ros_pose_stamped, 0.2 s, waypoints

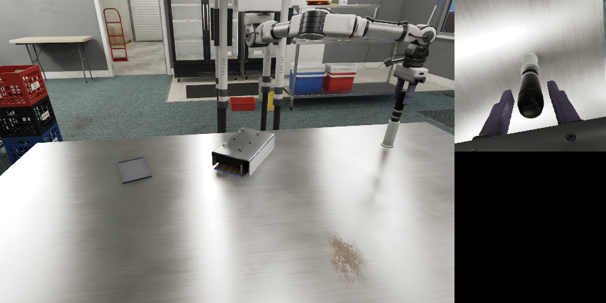R 663 472 201, -1 -1 -100, -100 5 1, 48. Base. Camera 1594 -305 520, -88 10 -47, 12 99 -1
pose: {position: {x: 0.6631, y: 0.4717, z: 0.2009}, orientation: {x: 0.690, y: -0.723, z: -0.002, w: 0.006}}
gripper: {position: 0.0477}
base: {forward: 0.0000, left: 0.0000, turn_left: 0.000}

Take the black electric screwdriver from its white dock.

pose: {position: {x: 0.6630, y: 0.4717, z: 0.1769}, orientation: {x: 0.690, y: -0.723, z: 0.002, w: 0.005}}
